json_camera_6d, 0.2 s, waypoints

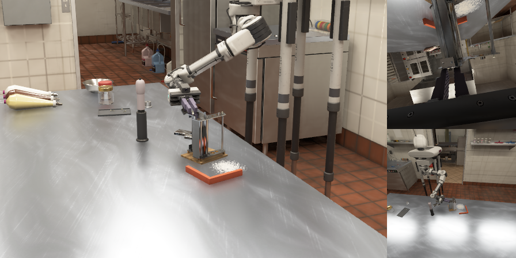R -5 -70 1828, 30 50 -81, 95 -10 29, 12. Base. Camera 648, -1 -95 -30
{"arm": {"position": [-0.005, -0.070, 1.828], "rotation": [-0.067, 0.860, 0.506, 0.952, -0.096, 0.290], "gripper": 0.012}, "base": [0.000, 0.000, 0.000]}

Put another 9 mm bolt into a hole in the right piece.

{"arm": {"position": [-0.005, -0.070, 1.828], "rotation": [-0.067, 0.859, 0.508, 0.952, -0.097, 0.289], "gripper": 0.021}, "base": [0.000, 0.000, 0.000]}
